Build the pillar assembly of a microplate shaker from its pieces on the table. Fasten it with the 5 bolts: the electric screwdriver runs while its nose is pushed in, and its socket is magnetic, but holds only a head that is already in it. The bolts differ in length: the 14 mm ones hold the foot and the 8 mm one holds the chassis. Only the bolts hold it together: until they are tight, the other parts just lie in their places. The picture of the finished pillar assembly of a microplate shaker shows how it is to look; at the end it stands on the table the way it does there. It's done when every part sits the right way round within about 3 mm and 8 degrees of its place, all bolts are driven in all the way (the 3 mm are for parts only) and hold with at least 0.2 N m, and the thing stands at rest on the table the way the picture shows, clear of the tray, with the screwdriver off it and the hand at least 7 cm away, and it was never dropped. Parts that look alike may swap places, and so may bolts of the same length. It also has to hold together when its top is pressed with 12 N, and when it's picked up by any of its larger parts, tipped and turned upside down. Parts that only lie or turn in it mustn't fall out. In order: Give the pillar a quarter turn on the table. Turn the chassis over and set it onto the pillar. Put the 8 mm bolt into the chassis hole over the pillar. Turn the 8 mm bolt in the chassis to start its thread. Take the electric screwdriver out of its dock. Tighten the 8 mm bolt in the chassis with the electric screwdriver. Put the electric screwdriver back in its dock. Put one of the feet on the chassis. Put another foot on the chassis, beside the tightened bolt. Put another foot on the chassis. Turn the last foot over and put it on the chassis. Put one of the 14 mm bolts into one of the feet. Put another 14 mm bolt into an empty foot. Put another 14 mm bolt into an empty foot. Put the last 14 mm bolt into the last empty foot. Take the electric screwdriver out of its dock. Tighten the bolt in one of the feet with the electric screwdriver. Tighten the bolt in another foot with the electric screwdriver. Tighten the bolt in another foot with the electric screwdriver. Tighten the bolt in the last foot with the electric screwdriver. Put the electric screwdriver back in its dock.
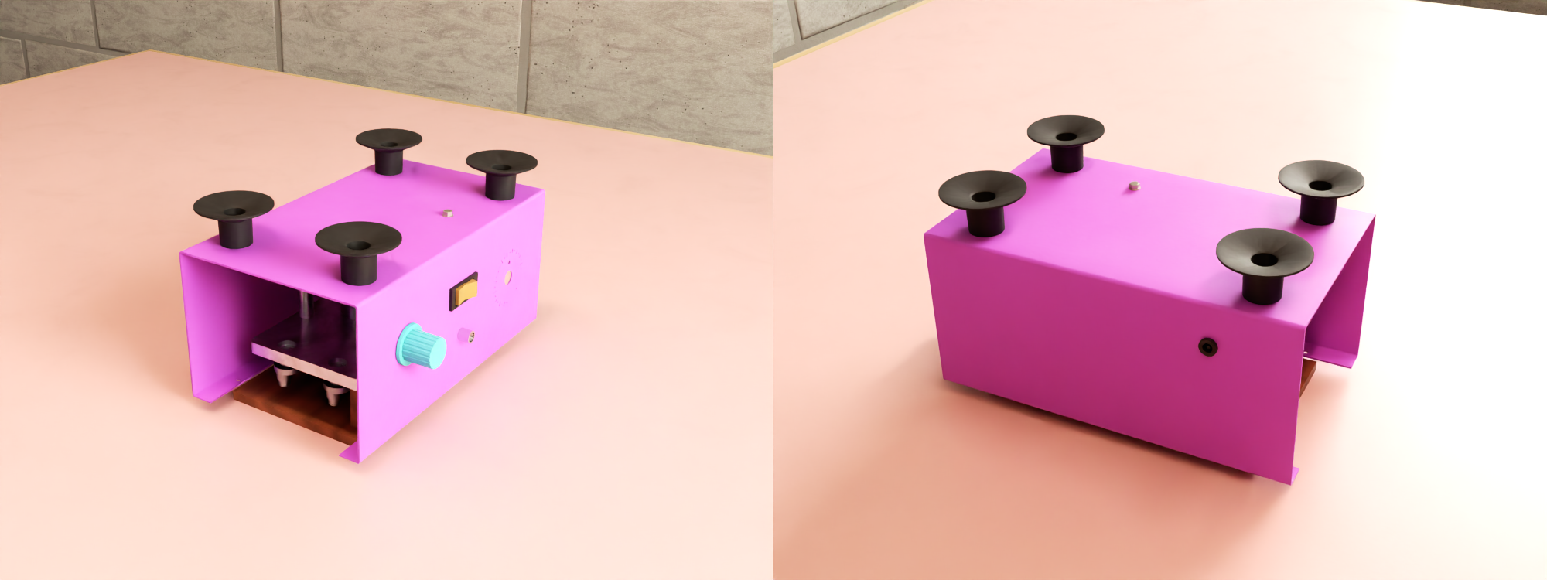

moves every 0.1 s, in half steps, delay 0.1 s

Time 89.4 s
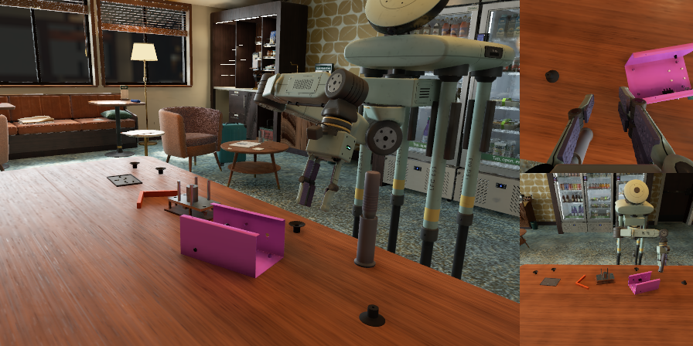C514 R531563456473592473430500571040e510513555

R492504512496558505500
R494504513498556506500
R494504513499556507500
R492506512499558507500
R492506512499558507500e515488458
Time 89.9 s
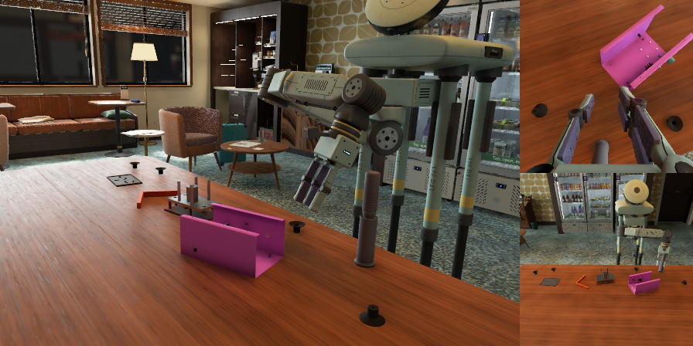C514 R529564459457590489474500597040e513509547

R494506513499556507500
R493508515499558507500
R493512515502558507500
R494516516502556507500
R491520516502550507500e516492472
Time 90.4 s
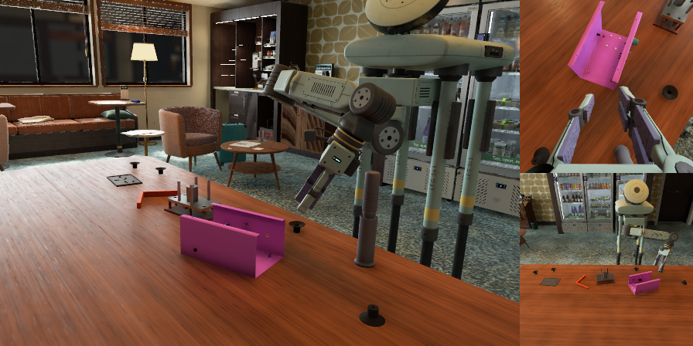C514 R527566462452587513526500597040e517507537

R491522516502544507500
R491520513502532504500
R495518509502520501500
R496512505
R499504502
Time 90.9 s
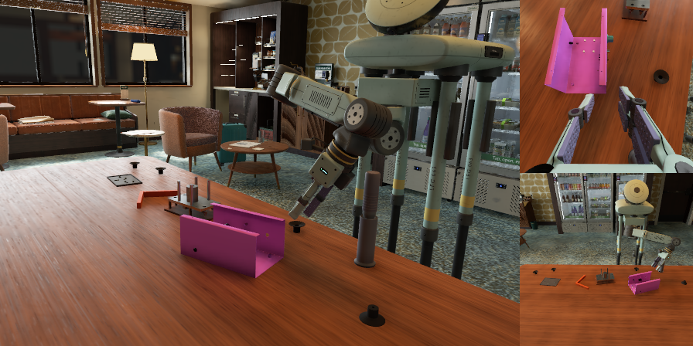C514 R525571466455585528553500585040e519507532

R500500500500500500500
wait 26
R499502502
R495510503
R488518505
R483526507
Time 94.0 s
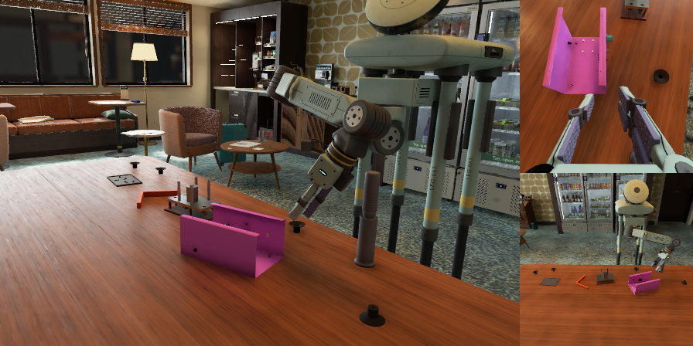C514 R524572466455585528553500584040e519508532

R481534510
R481538513
R477542514
R478542513
R478540513
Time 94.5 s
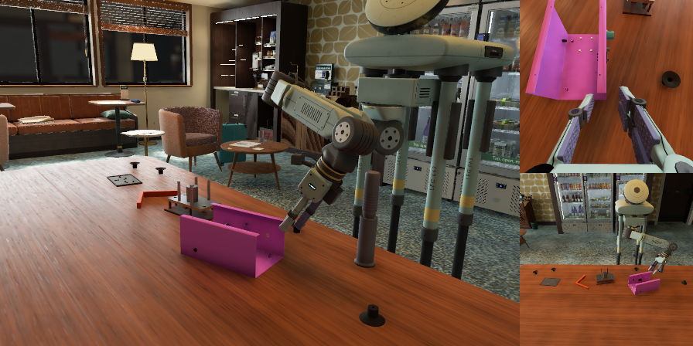C514 R519581469455584529554500584040e516511534

R481536513
R482530511
R487524510
R492520506
R495512503
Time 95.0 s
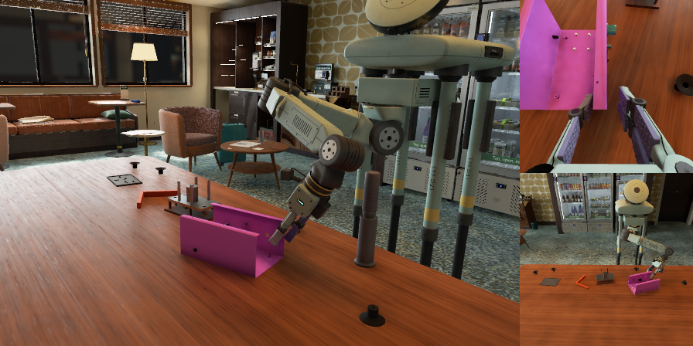C514 R515590472455584529553500584040e513515537

R496506502
hold
hold
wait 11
R500500500500500500460
hold
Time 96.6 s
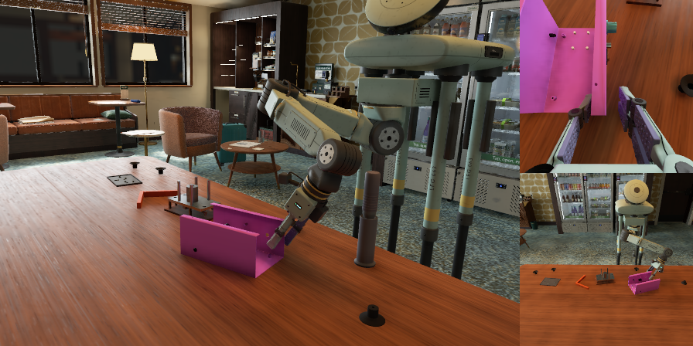C514 R514592473455585528553500585040e513516538

hold
hold
hold
hold
hold
